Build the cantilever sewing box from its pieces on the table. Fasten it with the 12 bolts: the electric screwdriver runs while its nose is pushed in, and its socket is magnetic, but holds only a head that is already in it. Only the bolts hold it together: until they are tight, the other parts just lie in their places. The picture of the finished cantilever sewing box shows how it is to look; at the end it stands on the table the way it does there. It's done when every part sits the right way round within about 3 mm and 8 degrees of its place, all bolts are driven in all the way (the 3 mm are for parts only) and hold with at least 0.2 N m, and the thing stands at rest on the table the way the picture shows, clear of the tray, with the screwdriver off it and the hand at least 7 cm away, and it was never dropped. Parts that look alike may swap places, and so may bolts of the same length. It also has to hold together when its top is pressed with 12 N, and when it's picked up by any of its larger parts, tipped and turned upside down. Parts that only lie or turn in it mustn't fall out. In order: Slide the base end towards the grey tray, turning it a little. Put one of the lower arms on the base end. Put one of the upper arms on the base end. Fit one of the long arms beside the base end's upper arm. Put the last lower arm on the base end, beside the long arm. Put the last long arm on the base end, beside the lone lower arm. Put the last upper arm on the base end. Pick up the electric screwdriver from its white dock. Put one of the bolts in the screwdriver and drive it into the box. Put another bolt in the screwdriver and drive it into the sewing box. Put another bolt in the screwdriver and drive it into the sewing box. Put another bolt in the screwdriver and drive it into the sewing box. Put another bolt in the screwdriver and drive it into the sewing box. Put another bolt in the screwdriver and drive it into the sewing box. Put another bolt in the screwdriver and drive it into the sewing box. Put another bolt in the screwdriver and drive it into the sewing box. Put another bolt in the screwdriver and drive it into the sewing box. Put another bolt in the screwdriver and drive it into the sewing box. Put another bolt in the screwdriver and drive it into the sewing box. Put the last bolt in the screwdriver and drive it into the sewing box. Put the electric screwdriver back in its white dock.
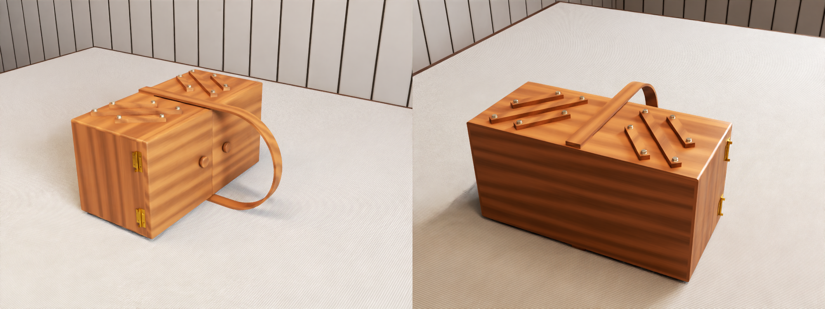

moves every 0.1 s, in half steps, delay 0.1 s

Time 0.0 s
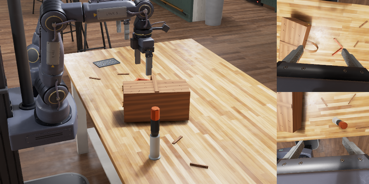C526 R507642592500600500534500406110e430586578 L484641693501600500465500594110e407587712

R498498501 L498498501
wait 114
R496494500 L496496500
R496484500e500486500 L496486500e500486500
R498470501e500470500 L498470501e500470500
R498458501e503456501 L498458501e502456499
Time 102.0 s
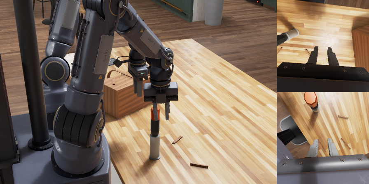C526 R524668538507600507600494494026e483554493 L502677608501600500464500593026e449560606

R559554449515542485500
R559558449516540487500
R557558450519538488500
R558560447519538488500
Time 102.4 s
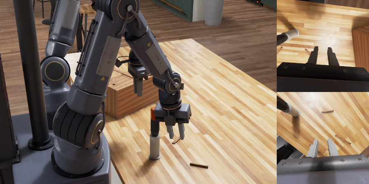C526 R537681528520597515592487463026e491557496 L502677608501600500464500593026e449560606

R556560448519538488500
R558558451521536489500
R559560449524536490500
R558560451525536491500
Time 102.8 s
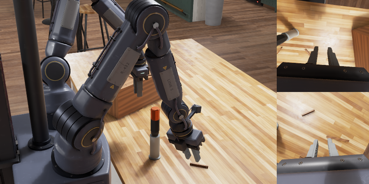C526 R551695517533592522576488436026e509565491 L502677608501600500464500593026e449560606

R556562452525536491500
R554562453523530492500
R548558459521524493500
R536548470513516495500
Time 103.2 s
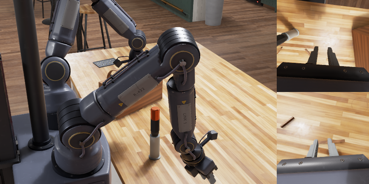C526 R563708507544586528557497418026e528580473 L502677607501600500464500593026e449560606

R520534483
R508518494
hold
hold
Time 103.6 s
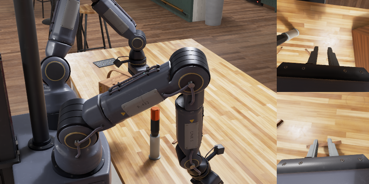C526 R567715503546584529553499415026e534591466 L502677607501600500464500593026e449560606

R497498499
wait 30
R498500501500498500500
R497502499493490499500
R497504499484478499500
R496504500474462502500
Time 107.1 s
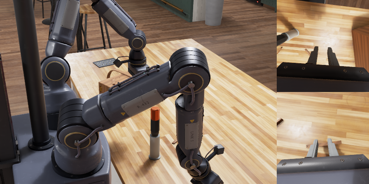C526 R567716503545584528556498417026e534590467 L502677607501600500464500593026e449560606

R496506500466450504500
R496506500463442503500
R496508500466440504500
R496508502467438506500
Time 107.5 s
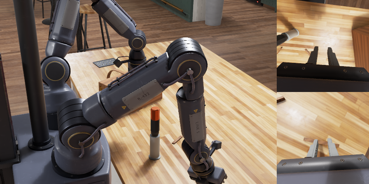C526 R567717503534591522581483445026e533587477 L502677607501600500464500593026e449560606

R498508501471440509500
R496508502473438510500
R496510500474436511500
R495510498477436512500
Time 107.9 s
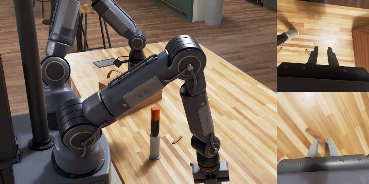C526 R566719504520597513598481493026e534588481 L502677607501600500464500593026e449560606

R495510498480436513500
R495510498482438514500
R496512500487446514500
R496518500492464511500
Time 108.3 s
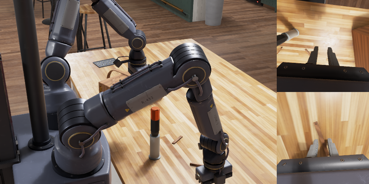C526 R565722503506600503590493543026e537593478 L502677607501600500464500593026e449560606

R497524499497482506500
R497520499
R499512498500498500500
hold
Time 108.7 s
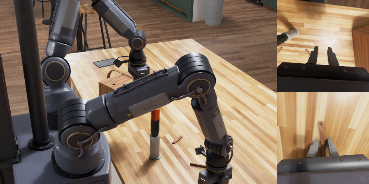C526 R565726503500600500581500559026e539599477 L502677607501600500464500593026e449560606

R497502499499500498474
hold
hold
hold
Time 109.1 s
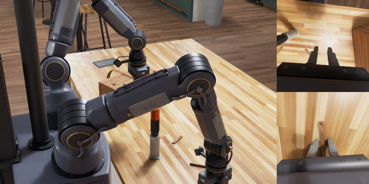C526 R565727503500600499581500559026e540599477 L502677607501600500464500593026e449560606

hold
hold
hold
hold
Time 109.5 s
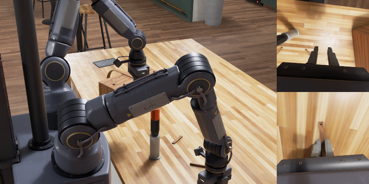C526 R565727503500600499581500559010e539599477 L502677607501600500464500593026e449560606

hold
hold
hold
hold
hold
hold
hold
hold
hold
hold
hold
hold
hold
hold
hold
hold
hold
hold
R500502500
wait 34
R498490501503502501500 L502498495495504498500
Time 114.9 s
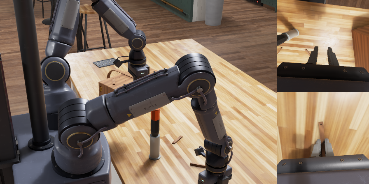C526 R565727503500600500581500559010e540599477 L502677607501600500464500593026e449560606

R496474502 L505496488484510495500
R490456515512510505500 L509492475469518492500
R479440534527522513500 L518486461453526488500
R471428547540532520500 L529482448444530484500
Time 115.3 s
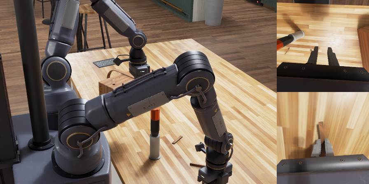C526 R564722505498600504583499556010e538596473 L504676605504599487472513595026e447562609

R462420561545536526500 L536478440443530478500
R458416570547536529500 L539474437440530473500
R455412573546534532500 L541470436440528468500
R453412574545532538500 L540470434441526465500
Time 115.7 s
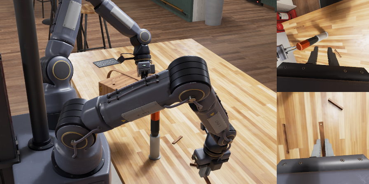C526 R557705517487592536595501533010e533592455 L512671592510584446498554584026e448570621

R452414577544530540500e490518451 L540468434440524464500
R454418576542528541500 L539470437441520461500
R456418575541526544500 L540472438442516458500
R456414575541522548500 L539474441444512457500
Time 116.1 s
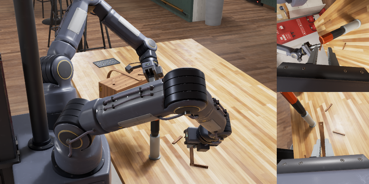C526 R547687534475570567597521514010e530595444 L521665578515548414530581551026e452586636

R457412572542520550500 L537478446444508457500
R458416565540518551500 L532484454445502456500
R460420557540514554500 L527492461445498456500
R470438541533508546500 L516498475455498465500
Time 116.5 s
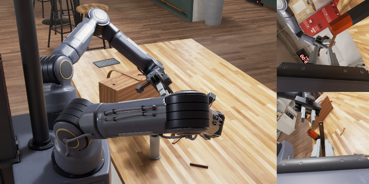C526 R538668550468536588585552510010e532606436 L529661566517503402560579513026e459615647

R483462523524504533500 L509504486469498476500
R489480510516502521500 L501504493484498486500
L498502496494498497500
L497500499
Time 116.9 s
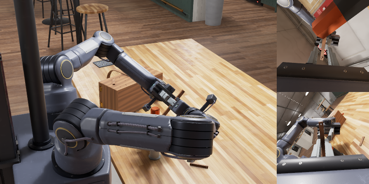C526 R534659556465510593569570518010e534618434 L532661563516474405575566495026e462636648

hold
hold
hold
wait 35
R499502494491502500500 L501504497508502494500
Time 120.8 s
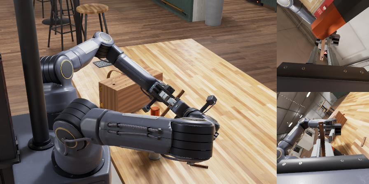C526 R534659556465509593569570519010e534619434 L532661563517474405574567495026e462636648

R501506484479502502500 L504512495519502488500
R503512462462504504500 L511528490533504481500
R508520437447506507500 L521546484546508471500
R516524415440510507500 L532558479554514465500
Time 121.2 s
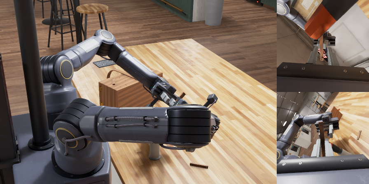C526 R534661552467524591567574505010e531607435 L534665562513486402580560502026e465633646

R519526399437512506500 L539568479557518463500
R519530390437516504500 L542576480557522463500
R519530386436518502500 L543580479556524464500
R520530388439520500500 L543580479555528467500
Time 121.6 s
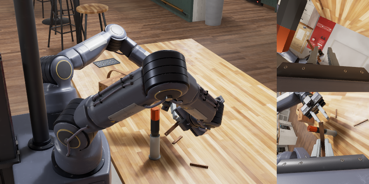C526 R539667531474561575562570465010e517580441 L542679557501526403594533510026e478625637

R520528388438522499500 L543582482555534467500
R519528386439526496500 L543582487554538469500
R520526388440528493500 L539578493551540473500
R520522392441528491500 L535574493546540476500
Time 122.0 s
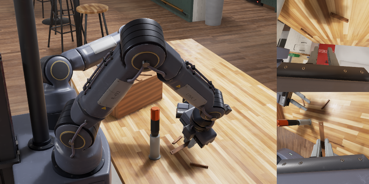C526 R543673507485588544553545428010e505567448 L552698554490563423599508493026e494622621

R519516407444526489500 L530570493538536482500
R511510435455522488500 L521558493524522490500
R505506463468516490500 L512542493511508494500
R502502483481508494500 L504524498504502498500
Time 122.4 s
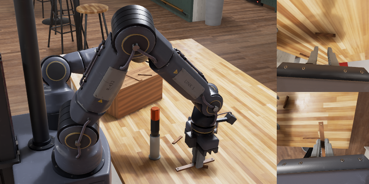C526 R548677487498600508538509408010e501562455 L559713552482583447595500468026e504626604

L500508500
L497500499
hold
hold
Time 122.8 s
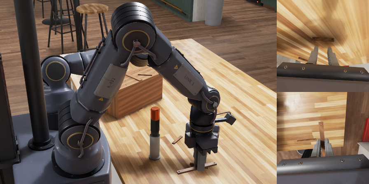C526 R548677484501600500534500406010e501561457 L560716551482584449594500467026e505628602

hold
hold
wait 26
L498498501502504495494
L496498500503514489500
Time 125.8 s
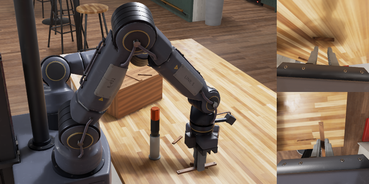C526 R548677484500600500535500406010e501561457 L560716551483584449594499467026e505628602

L494500501506530481500
L492502502509546470504
L490502503514556466500
L490504503514560466500
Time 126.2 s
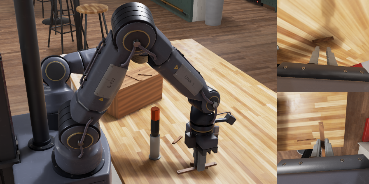C526 R548677484500600500535500406010e501561457 L559716552485590458580486442020e505624601

L488504504515560467500
L488506502516562471500
L488506504518564475500
L488506504517566477500
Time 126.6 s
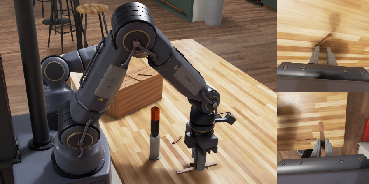C526 R548677484500600500535500406010e501561457 L557718552491597476540481410020e505618599

L488506504517564480500
L488506504520564483500
L490510503519560485500
L490514503516548492500
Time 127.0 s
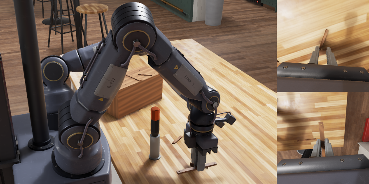C526 R548677484500600500535500406010e501561457 L555720553498600493489493401020e506614594

L492520502511530494500
L496524500505512497500
L496524502
L498516501500500500500
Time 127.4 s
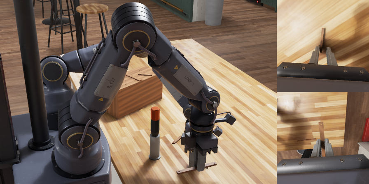C526 R548677484500600500535500406010e501561457 L554725553500600500470500405020e507615590

L498510501
hold
L498498501499500498480
hold
